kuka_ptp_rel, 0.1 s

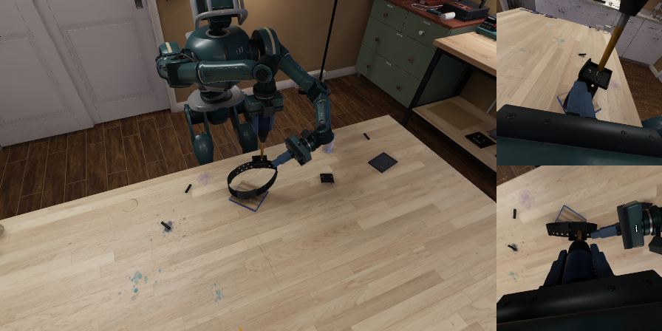R joints 112 2 -92 49 -72 103 -126, 547 -17 1093, 0 0 -100, 10 100 0, 38. L joints 63 29 -61 68 -53 60 -73, 578 25 940, 4 -94 -33, -100 -4 0, 0. Torso joints 338. Base. Camera 1219 -341 1691, -64 26 -72, 37 93 0

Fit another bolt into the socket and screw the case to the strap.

R: PTP_REL {A1 -0.09, A2 0.25, A3 -0.01, A4 0.51, A5 -0.02, A6 -0.16, A7 0.23}
R: GRIP(27.7)
L: GRIP(0.4)
